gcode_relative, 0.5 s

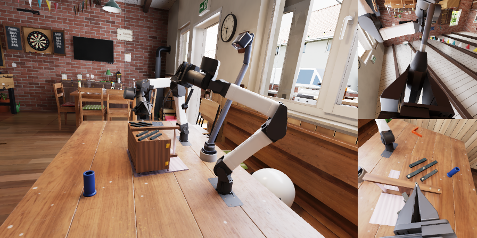R 349 -60 257, -9 80 -59, 88 34 33, 1. L 247 53 444, 35 -92 18, 88 39 27, 34. Camera 474 923 483, -28 -93 -24, -96 27 7

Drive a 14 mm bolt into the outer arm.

T1 G91 G1 X-39.7 Y71.4 Z43.9 A6.8 B5.7 C6.2 S0.0
T2 G91 G1 X0.0 Y0.0 Z0.0 A0.0 B0.0 C0.0 S22.7
